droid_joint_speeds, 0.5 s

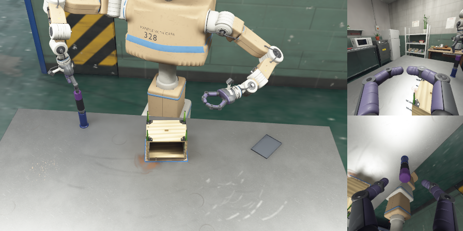R joints 117 50 -123 97 -77 23 -95, 368 -373 271, -11 9 -99, -65 -76 1, 74, tips 0 -46 146, 0 45 146. L joints -19 57 7 119 -17 19 144, 421 280 360, 71 -71 0, -71 -71 0, 5, tips 0 11 130, 0 -11 131. Torso joints 582. Base. Camera 1691 450 1416, -73 -17 -66, -26 97 3

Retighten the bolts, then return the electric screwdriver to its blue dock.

done
